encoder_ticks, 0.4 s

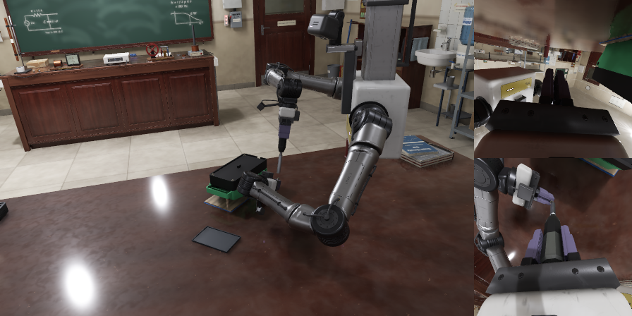R joints 103 0 -84 110 94 -82 104, 339 147 294, 12 21 -97, 13 -97 -19, 29. L joints 27 52 -36 110 123 -87 102, 366 201 105, -46 -79 -42, 87 -50 -1, 4. Torso joints 259. Base. Camera 233 1435 779, 20 -89 -41, -98 -20 -6
3224,2050,1095,3295,3117,1110,3231,29,2353,2634,1638,3295,3442,1063,3203,4,259,0,0,2048

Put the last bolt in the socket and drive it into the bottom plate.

3224,2050,1096,3294,3118,1109,3230,0,2367,2633,1639,3310,3442,1068,3225,6,259,0,0,2048
